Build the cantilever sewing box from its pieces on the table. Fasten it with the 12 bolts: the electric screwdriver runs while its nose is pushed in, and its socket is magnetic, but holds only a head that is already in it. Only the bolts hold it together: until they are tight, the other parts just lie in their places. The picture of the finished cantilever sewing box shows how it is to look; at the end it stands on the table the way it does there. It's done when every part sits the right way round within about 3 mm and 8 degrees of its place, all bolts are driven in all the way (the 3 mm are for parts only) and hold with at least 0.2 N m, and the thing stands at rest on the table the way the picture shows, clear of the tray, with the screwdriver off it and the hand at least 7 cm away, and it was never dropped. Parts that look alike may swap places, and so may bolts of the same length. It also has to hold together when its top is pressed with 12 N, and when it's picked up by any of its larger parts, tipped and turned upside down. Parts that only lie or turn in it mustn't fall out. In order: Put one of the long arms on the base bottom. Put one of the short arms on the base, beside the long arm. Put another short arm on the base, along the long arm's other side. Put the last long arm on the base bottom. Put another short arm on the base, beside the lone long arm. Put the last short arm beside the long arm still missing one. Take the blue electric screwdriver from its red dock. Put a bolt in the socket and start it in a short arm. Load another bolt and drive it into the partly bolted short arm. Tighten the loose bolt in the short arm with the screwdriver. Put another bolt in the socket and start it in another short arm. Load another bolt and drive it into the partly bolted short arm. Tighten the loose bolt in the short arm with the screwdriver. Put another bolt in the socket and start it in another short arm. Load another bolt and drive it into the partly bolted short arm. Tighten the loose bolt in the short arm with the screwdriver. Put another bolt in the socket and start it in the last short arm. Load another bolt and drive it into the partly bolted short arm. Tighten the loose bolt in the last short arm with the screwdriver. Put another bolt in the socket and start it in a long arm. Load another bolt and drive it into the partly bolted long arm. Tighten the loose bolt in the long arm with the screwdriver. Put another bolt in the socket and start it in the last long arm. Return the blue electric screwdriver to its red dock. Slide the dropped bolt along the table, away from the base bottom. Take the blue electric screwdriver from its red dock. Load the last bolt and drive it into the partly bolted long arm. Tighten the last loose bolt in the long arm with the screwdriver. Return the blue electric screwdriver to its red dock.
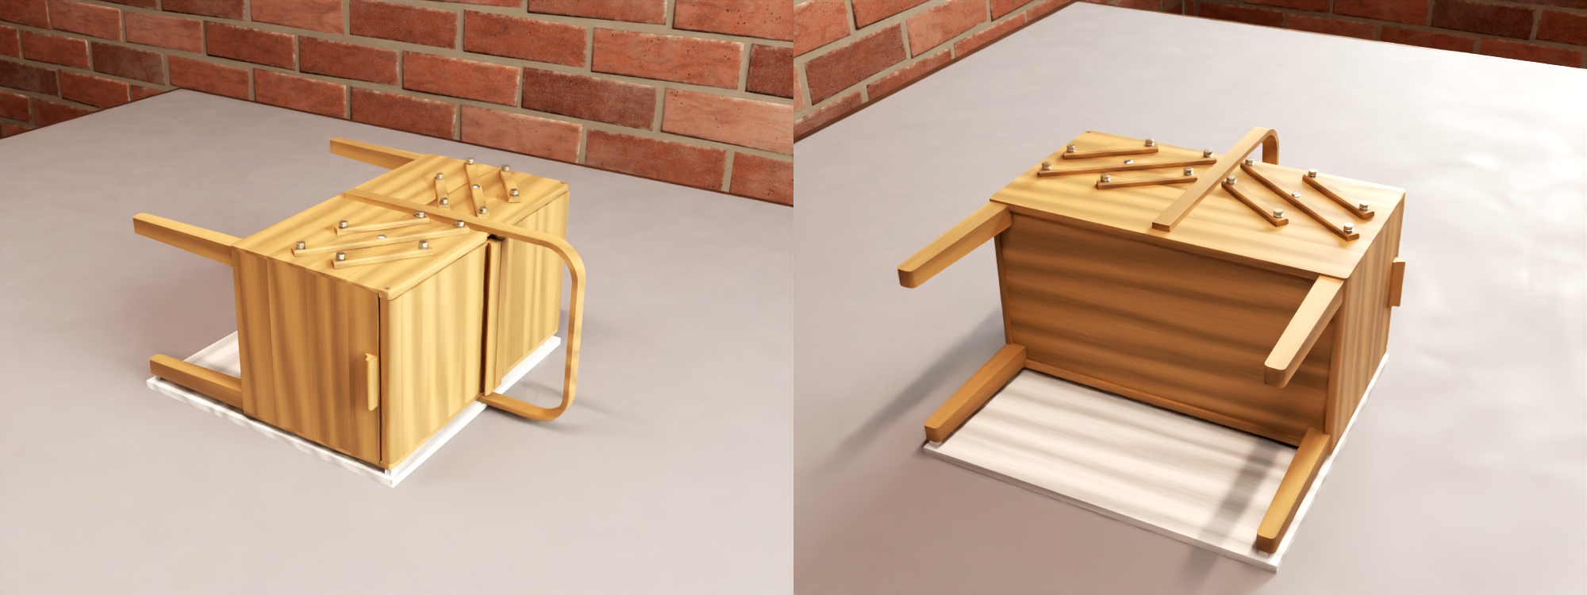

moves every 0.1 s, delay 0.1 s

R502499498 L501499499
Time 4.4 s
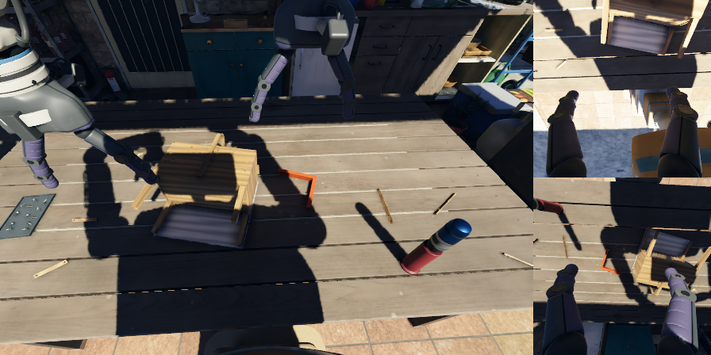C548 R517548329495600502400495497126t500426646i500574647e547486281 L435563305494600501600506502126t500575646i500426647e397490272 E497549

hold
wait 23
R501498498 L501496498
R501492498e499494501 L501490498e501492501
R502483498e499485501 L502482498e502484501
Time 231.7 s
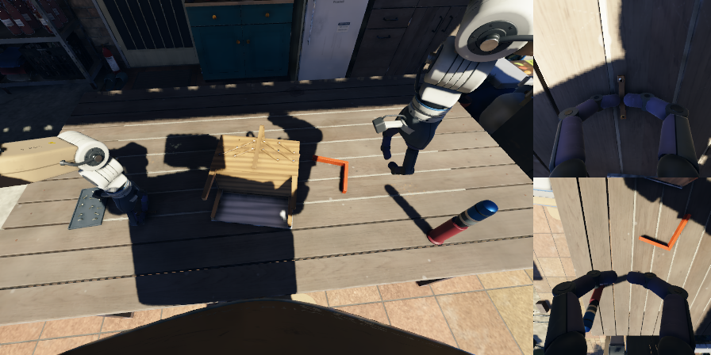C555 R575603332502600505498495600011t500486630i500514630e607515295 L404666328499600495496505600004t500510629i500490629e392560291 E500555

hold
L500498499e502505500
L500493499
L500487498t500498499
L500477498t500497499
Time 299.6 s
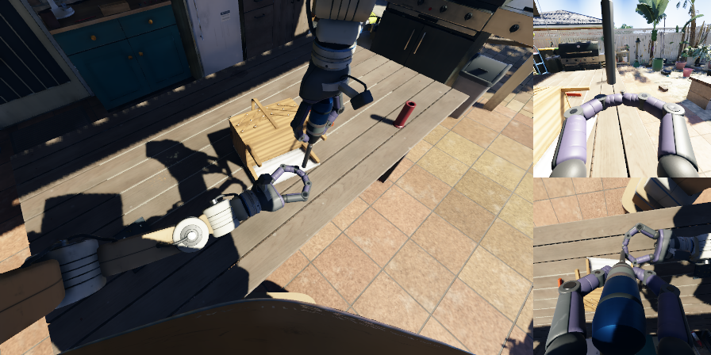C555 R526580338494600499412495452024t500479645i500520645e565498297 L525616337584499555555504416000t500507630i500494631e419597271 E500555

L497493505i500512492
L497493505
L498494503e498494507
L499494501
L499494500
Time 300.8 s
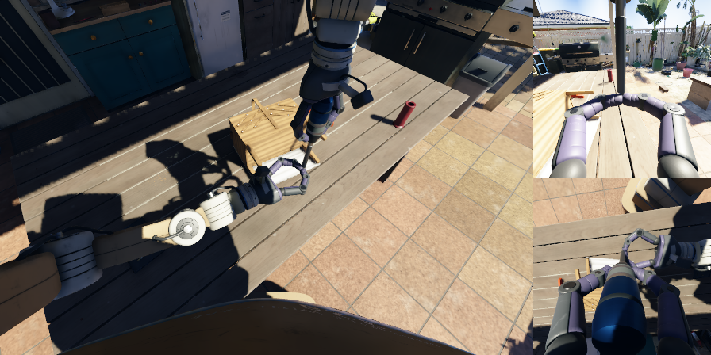C555 R527580338494600500412495452024t500479645i500520645e565498296 L524612339584499555555504416000t500507630i500495631e418595274 E500555

hold
R501499498500486500500
R502499499500465500500
R502499500500450500500
R501498501500446500500
R500498501500446500500 Lt500493496
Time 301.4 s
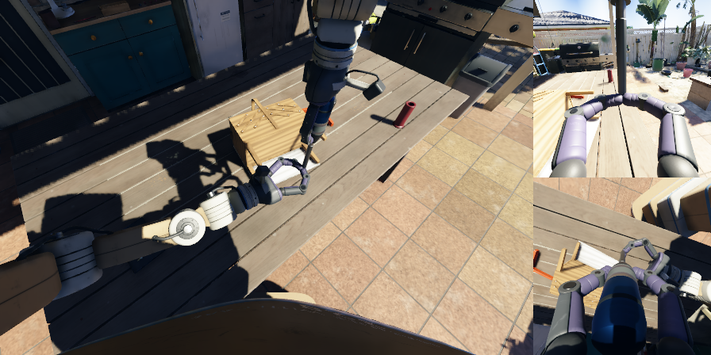C555 R526580338496600496456495410024t500479645i500520645e563495295 L524612339584499555555504417000t500507630i500495631e418595274 E500555

R499498501501444501500
R499499501501445501500
R500499500500446500500e495499499
R500498499500472500500
R501498498501516500500
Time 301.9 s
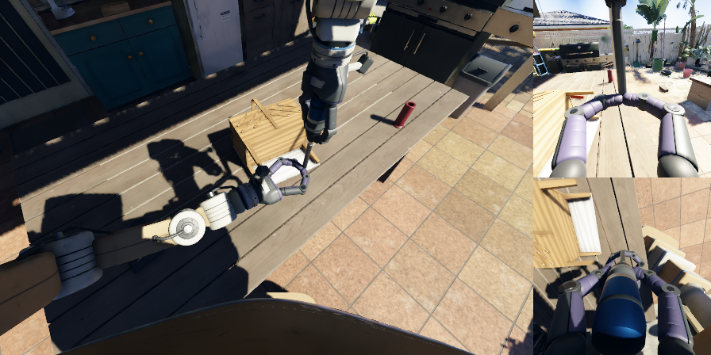C555 R524581338500600494540494409024t500479645i500520645e562493293 L524612339584499555555504416000t500507630i500494631e418595274 E500555

R502499497501545500500
R502499497500554500500
R501499497500556500500
R500499496500555500500
R500499495500556500500e501509505
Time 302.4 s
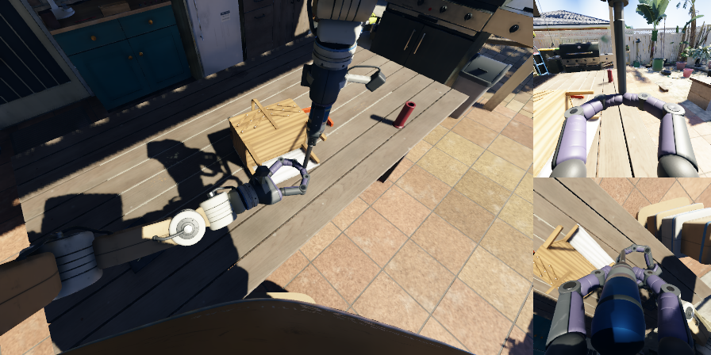C555 R525581338496600496462495408024t500479645i500520645e564497296 L524612339584499555555504416000t500507630i500494631e418595274 E500555

R500499496500555500500e499504502
R500498497500541500500
R500498497500521500500
hold
hold
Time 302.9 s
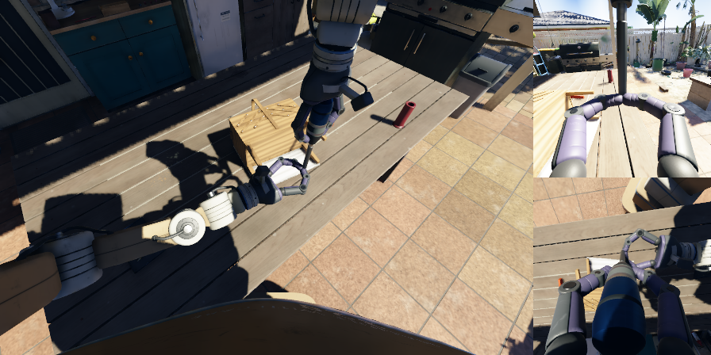C555 R527581337494600500412495453024t500479645i500520645e565499297 L524612339584499555555504416000t500507630i500494631e418595274 E500555

hold
Lt500495497i500510493
L500498499i500509493
L500497499t500496498i500508494
hold
L500498499t500497498i500507495
L500499499
L500500499
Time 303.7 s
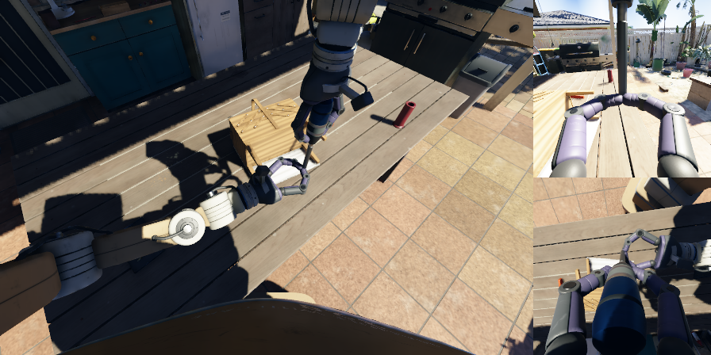C555 R527581337494600500412495452024t500479645i500520645e565499297 L524612339584499555555504416000t500507630i500494631e418595274 E500555

L500502499
L500505499
L500507499t500497499
L500507498
L500506498
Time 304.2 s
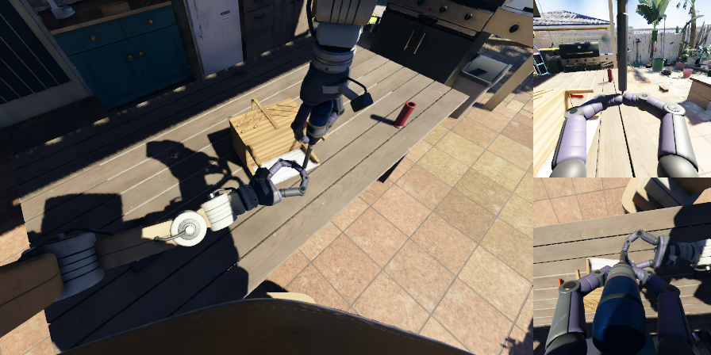C555 R527581337494600500412495452024t500479645i500520645e565499297 L524614340584499555555504416000t500508630i500494631e419596273 E500555

L500503499i500505496
L500502499t500497498i500504498
hold
hold
hold
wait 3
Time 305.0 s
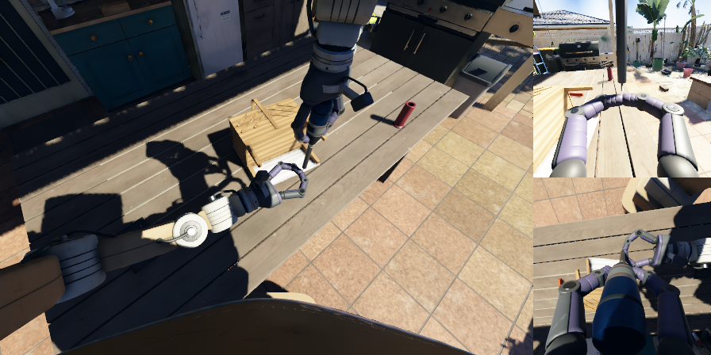C555 R527581337494600500412495452024t500479645i500520645e565499297 L524616339584499555555504416000t500506629i500496630e419596273 E500555

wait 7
L497499497
L491500494
L481502489
L471504482500500502500
L463506481500501506500
L458508483499501511500
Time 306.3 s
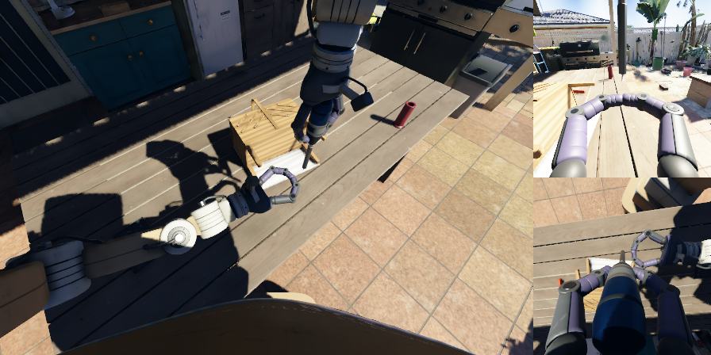C555 R527581337494600500412495452024t500479645i500520645e565499297 L516618335583500555555504417000t500506629i500496630e412597269 E500555

L455507487499501516500t500498499e455477499
L454507491499502520500
L454507494499503521500
L453508495499503522500
L454508494498504522500i500503498
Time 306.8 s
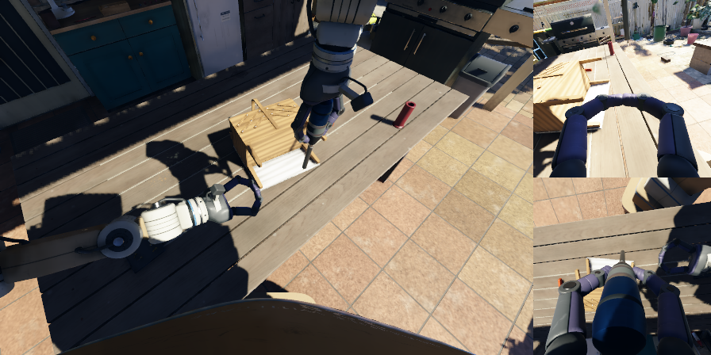C555 R527581337494600500412495452024t500479645i500520645e566499297 L490623329580529552548520415000t500506630i500496630e386582267 E500555

L454507494498505522500t500500499i500500499
L454507494498505522500t500503500i500496500
L454507494497506522500t500504501i500494501
L454508495497506522500t500504501e485469506
L454508495496507522500
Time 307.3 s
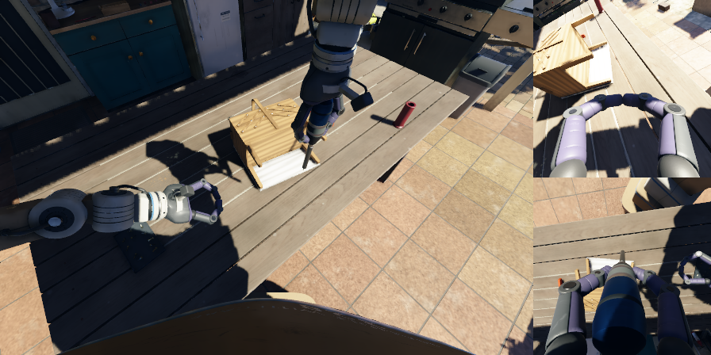C555 R527581337495600500412495452024t500479645i500520645e566499297 L468627326569557545533532411000t500509630i500493630e375568266 E500555

L453507495496508522500i500498500
L454507495495508522500
L454508495495508521500
L455508495494509521500
L454509495493510521500t500501500i500499500
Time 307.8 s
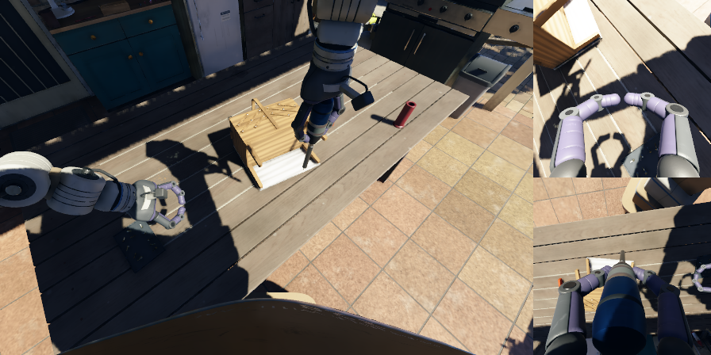C555 R527580337495600500412495452024t500479645i500520645e566499297 L444632323548581533508533406005t500511630i500490631e371556268 E500555

L455509495493510521500
L456509495493509520500
L457510495492509520500
L459515495492509519500t500501500i500499500e512497519
L463522495492509516500
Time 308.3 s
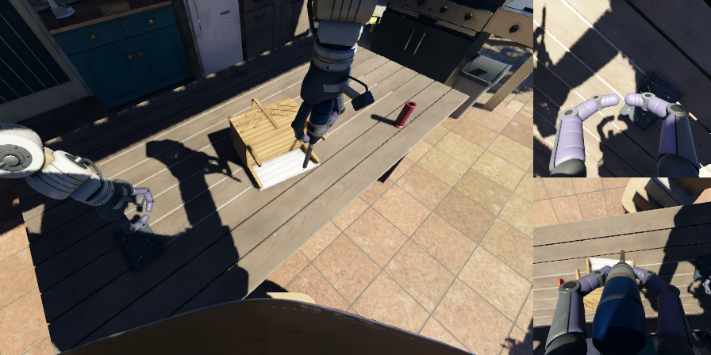C555 R527580337495600500412495452024t500479645i500520645e566499297 L418639320518597514480518404007t500512630i500489631e373552274 E500555

L469530496493507513500
L480536496496504509500
L490534497498502506500
L496525498
L499514499
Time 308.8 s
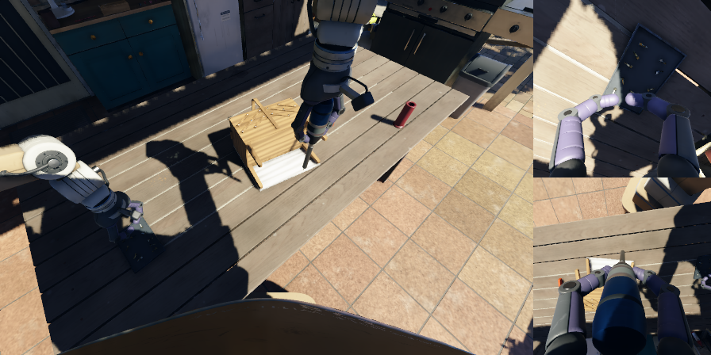C555 R527581337495600500412495452024t500479645i500520645e566499297 L406655318503600505469505405008t500513630i500488631e378557278 E500555

L500506499
hold
hold
hold
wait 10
L501500499501498498500
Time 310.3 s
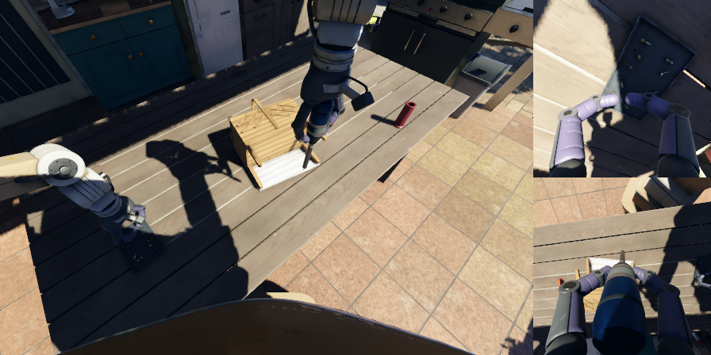C555 R527581337495600500412495452024t500479645i500520645e566499297 L405659319502600505469505405008t500513630i500488631e379560278 E500555

L502503499501495495500
L502506498502491493500
L503507497502489491500
L503507497502489491500
L503507498502490491500
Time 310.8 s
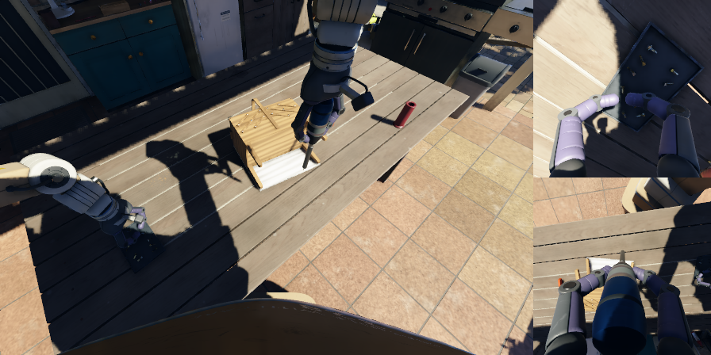C555 R527581337495600500412495452024t500479645i500520645e566499297 L406662318512599508483510402008t500513630i500488631e377561275 E500555

L502505498501493494500
L502501499500496497500
hold
hold
hold
hold
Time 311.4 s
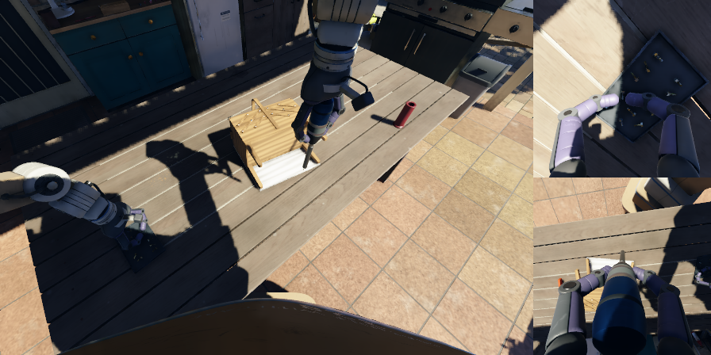C555 R527581337495600500412495452024t500479645i500520645e566499297 L406664318518598510492511401008t500513630i500488631e376562272 E500555

L501500498
L501501498
L501502498
L501502498
L501502498
L501501499501500500500
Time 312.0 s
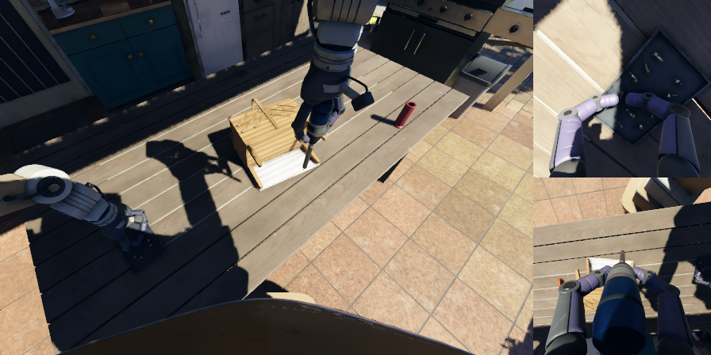C555 R527581337495600500412495452024t500479645i500520645e566499297 L406666318518598510492511401008t500513630i500488631e376563272 E500555

L501498499500500500500
L501498499500500500500
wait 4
Lt500499500i500501500
Lt500495500i500505500
hold
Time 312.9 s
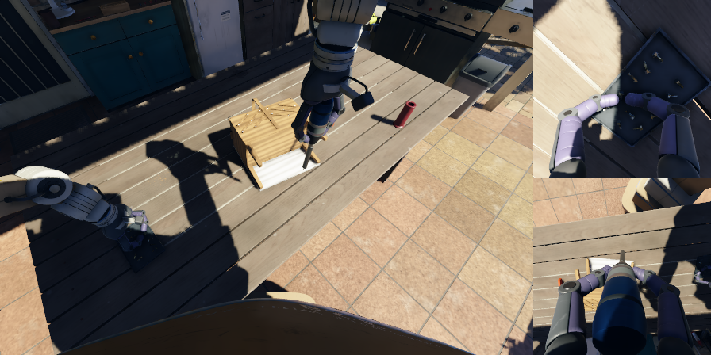C555 R527581337495600500412495452024t500479645i500520645e566499297 L406666318519598510492512401007t500512630i500488631e376563272 E500555

Lt500496500i500505500
L501498500t500496500i500505500
Lt500500499i500502499
Lt500498498i500504497
Li500505497
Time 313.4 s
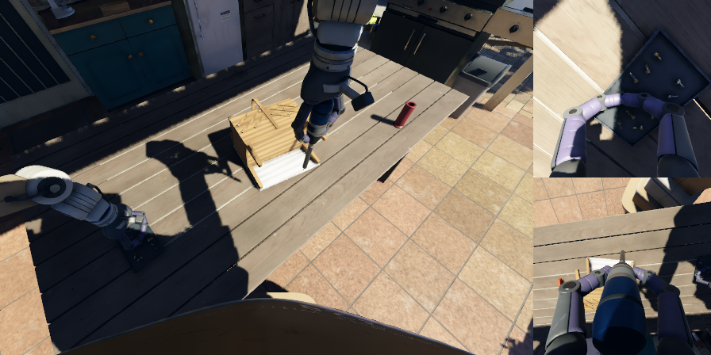C555 R527581337495600500412495452024t500479645i500520645e566499297 L406666318519598510492512401000t500507630i500494631e376563272 E500555

Lt500497498
hold
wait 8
R503498499 L501497499
R510500501 L501493499
R519501503 L501485499500500501500
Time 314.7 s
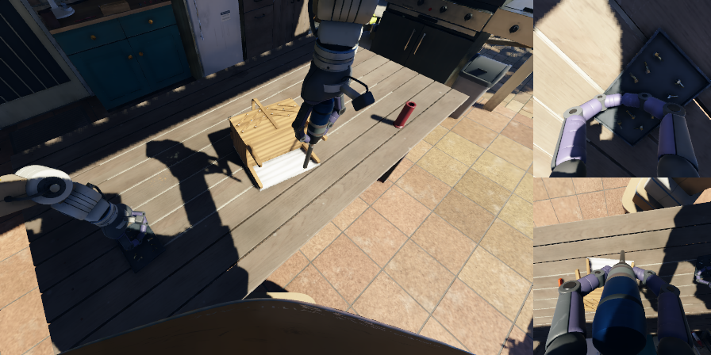C555 R528581338495600500412495452024t500479645i500520645e566499297 L406666318519598510492512401000t500508630i500494630e376563272 E500555

R529502504 L501475499499499505500
R537502506 L504466500497497509500
R540503506499500499500 L511461501497496510500
R541504507 L521462502498496507500
R541504507 L532472503500496500500
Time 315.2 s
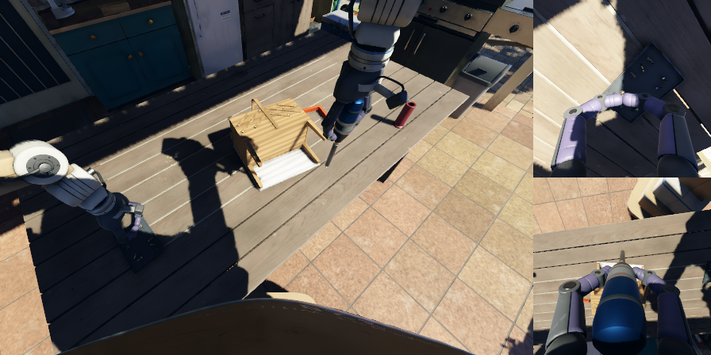C555 R544583341495600499412495452024t500479645i500520645e577500298 L408651318507599508495509400000t500508630i500494630e375558274 E500555

R540504507 L541482505501496493500
R539504507 L545486505502497490500
R540504507 L547486505503497489500
R540503507500500499500 L545487505503497490500e509502510
R540503507 L546487506503497489500
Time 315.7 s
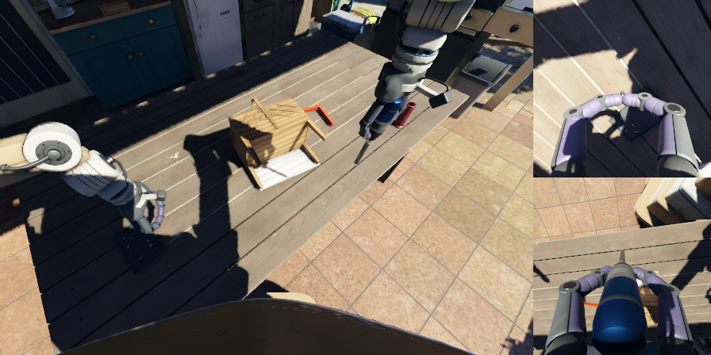C555 R564586346495600499412495452024t500479645i500519645e588502297 L430642321520597513503512401000t500508630i500494630e379558279 E500555

R539503507e508503500 L545486505503497489500
R535503507 L545485504503497489500
R528501505500500499500 L545485505503497489500
R518501502 L544485505503497489500
R508499501 L543486505502497489500
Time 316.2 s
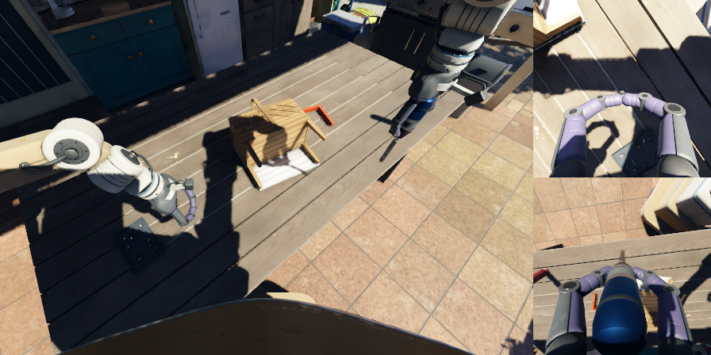C555 R582589350496600498412495452024t500479645i500519645e594504296 L454635325537591519511516402000t500508630i500494630e384560284 E500555

L544487504502497489500
R499497498 L544487505503497489500
L545486506503497488500
L545487505502497488500e518509508
L544487505502497489500
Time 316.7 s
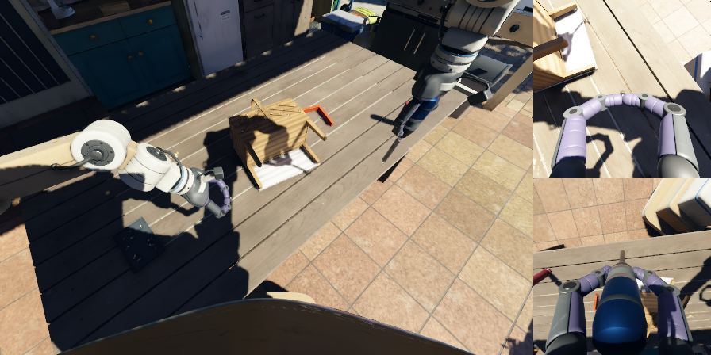C555 R583589350496600498412496452024t500479645i500519645e594504296 L480629328554580525521516404000t500508630i500494630e394567289 E500555

L543486505503497489500
L543487505502498489500
L544487506502498488500i500504498
L545486506502497488500
L544487505502497488500e525511503
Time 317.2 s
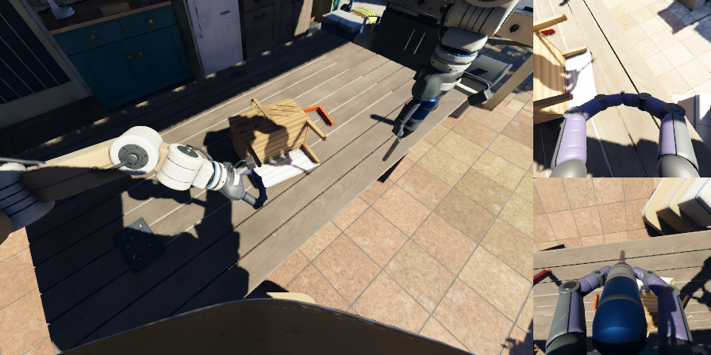C555 R583589350496600498412496452024t500479645i500519645e594504296 L501623332566569529527514405000t500508630i500494630e403571291 E500555

L543487504502498489500
L543487505502498489500
L544487505502498488500
L544488506502498488500
L542489506502498489500e531509499
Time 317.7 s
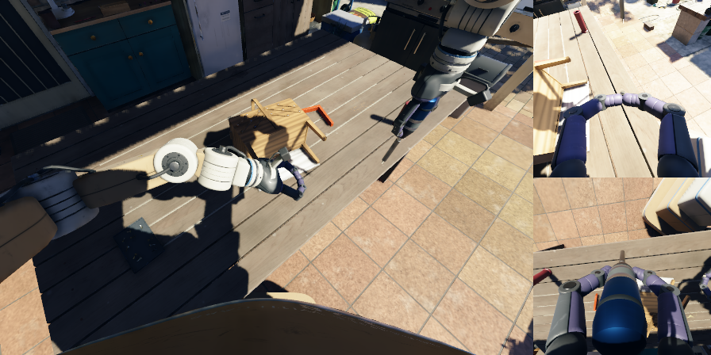C555 R583589350496600498412496452024t500479645i500519645e594504296 L525617335578554533533510406000t500508630i500494630e417578292 E500555

L542488506502498489500
L541489506502498489500
L538493506501498492500
L535497507501499494500
L531500507501499496500e534494500
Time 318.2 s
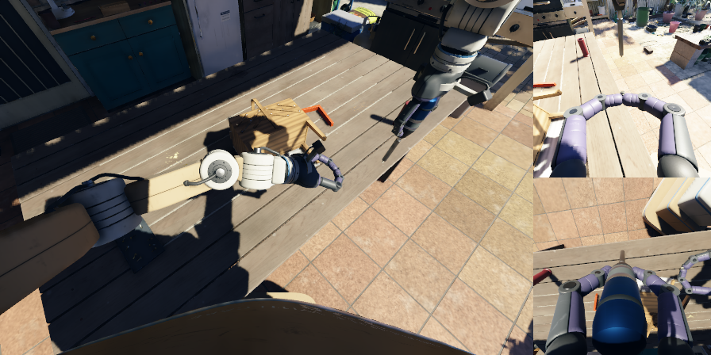C555 R583589350496600498412496452024t500479645i500519645e594504296 L548613339585539536537505407000t500507630i500494630e438581291 E500555

L527503506
L521504505501500499500
L514503504
L506501501
hold
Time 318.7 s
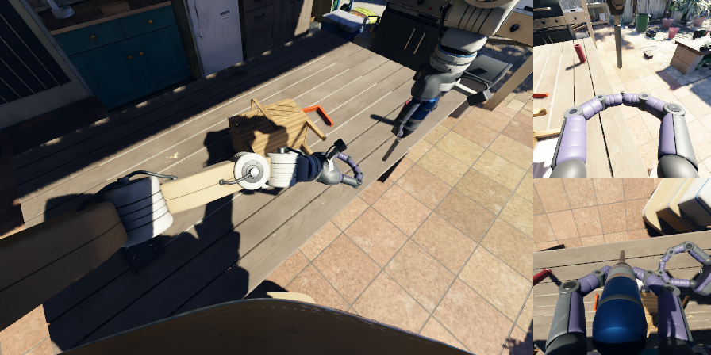C555 R583589350496600498412496452024t500479645i500519645e593504296 L559615342586537537537505407000t500507630i500494630e450578290 E500555

hold
hold
hold
B500498504
B501494511
B503490520
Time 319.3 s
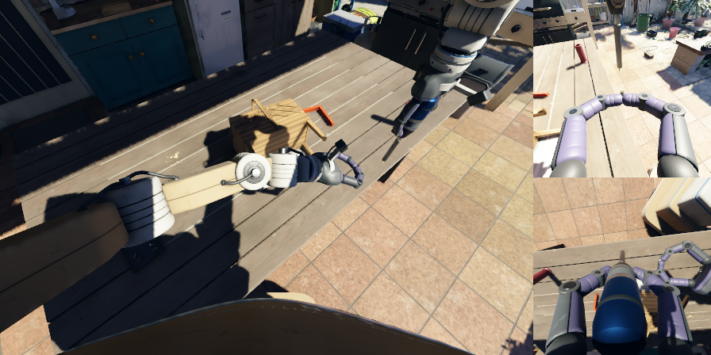C555 R583589350496600498412496452024t500479645i500519645e594504296 L559615342585537537538505407000t500507630i500494630e451579290 E500555

B504486529
B505481538
B506477547
B508474554
L499498499 B509471560
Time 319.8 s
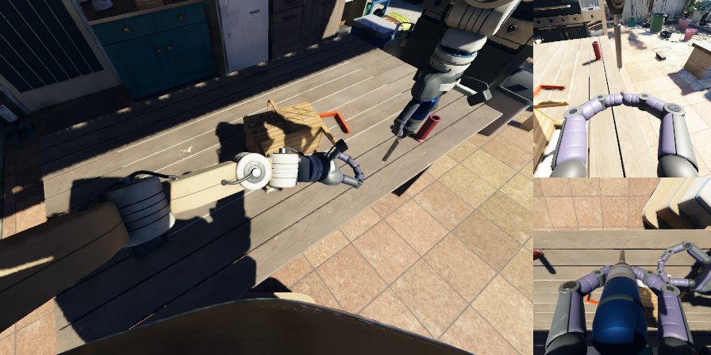C555 R583589350496600498412496452024t500479645i500519645e594504296 L559615342585537537537506407000t500507630i500494630e450578290 E500555

B509467566
B510464572
B512462578
B513460582
B513459585
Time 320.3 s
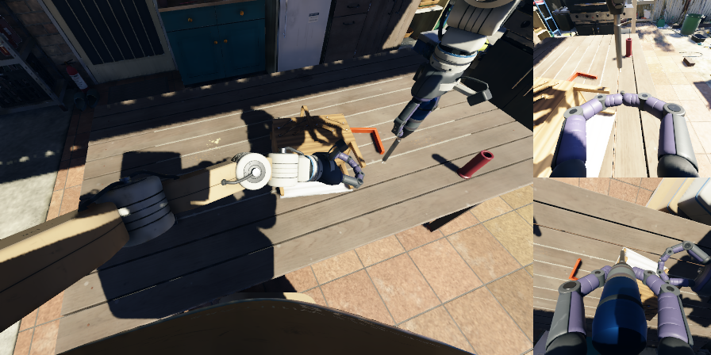C555 R583589350496600498412496452023t500479645i500519645e593504297 L559615343585537537537505407000t500507630i500494630e450578291 E500555

B512459584
B513458586
B513458586
B513459584
B512460581
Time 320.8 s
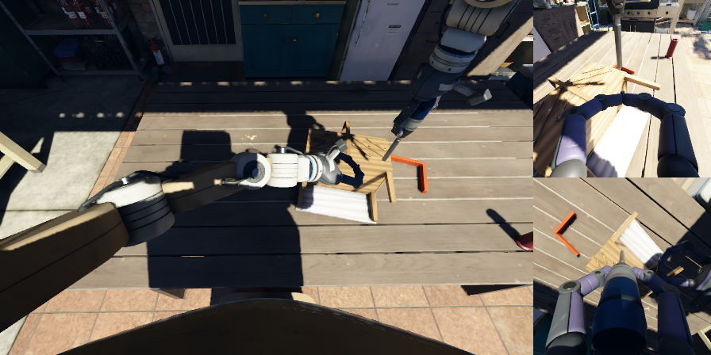C555 R583589350496600498412496452023t500479645i500519645e593504293 L559615342585537537537505407000t500507630i500494630e450578291 E500555

B512461579
B511464574
B510466568
B509469563
B508473556
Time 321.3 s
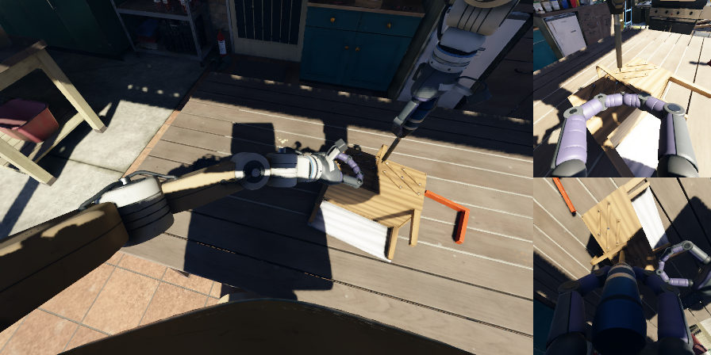C555 R582589350496600498412496452023t500479645i500519645e593504294 L558615342585537537537505407000t500507630i500494630e450578291 E500555

Lt500496498 B507476549
Li500503499 B505479541
B504484532
B503488524
B502493515
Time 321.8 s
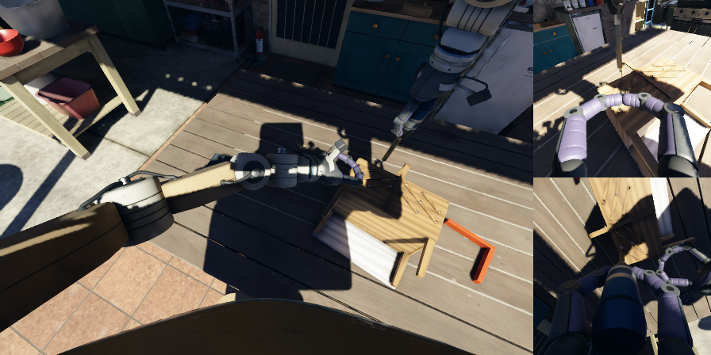C555 R582589350496600498412496452023t500479645i500519645e593504295 L558615342585537537537505407000t500507630i500494631e449578290 E500555

hold
hold
hold
hold
hold
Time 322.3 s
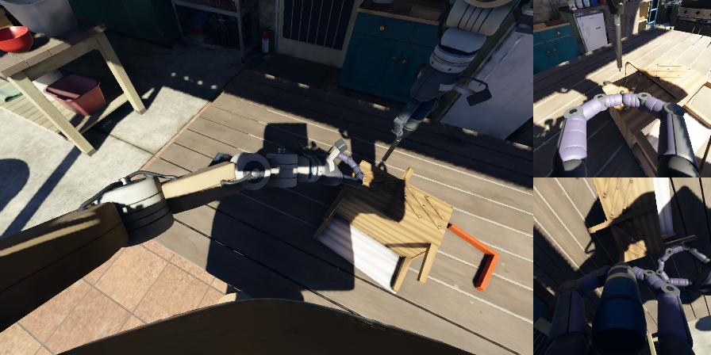C555 R583589350496600498412496452023t500479645i500519645e594504296 L559615342585537537537505407000t500507630i500494631e450579290 E500555

hold
Lt500497497
hold
hold
hold
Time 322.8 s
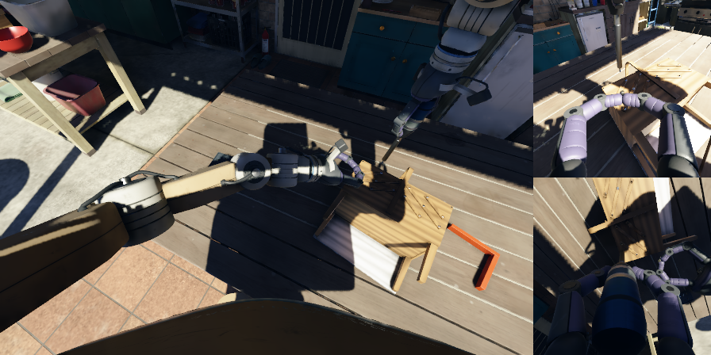C555 R583589350496600498412496452023t500479645i500519645e594504296 L559615342585537537537505407000t500507630i500494631e450578290 E500555

hold
R501500496 L499501497
R505505492 L499506495
R506509492 L499510493
R503512494e507513504 L500510492
R500510497 L500507494
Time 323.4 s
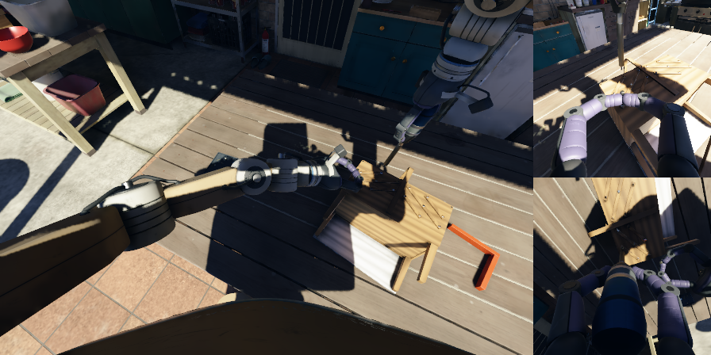C555 R585593348496600498412496452023t500479645i500519645e597505295 L559619341585537537537505407000t500507630i500494631e450580289 E500555

R499504498
hold
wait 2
L499498498
hold
hold
